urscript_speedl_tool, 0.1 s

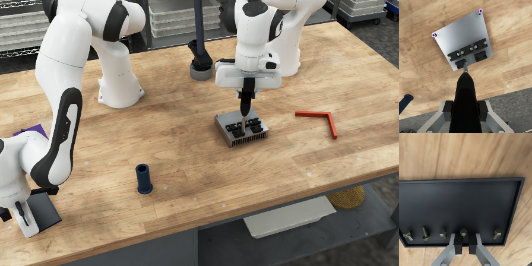R -496 902 616, 0 100 0, 58 0 -81, 9. L 150 709 949, 0 100 -5, 100 0 -4, 34. Camera 917, 0 68 74, 100 0 0

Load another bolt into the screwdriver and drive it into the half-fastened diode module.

speedl(in_tool([0.000, 0.000, 0.000, 0.00, 0.00, 0.00]), a=5) # right
rq_move(236) # right
speedl(in_tool([-0.001, -0.002, 0.008, 0.00, 0.00, 0.00]), a=5) # left
rq_move(255) # left
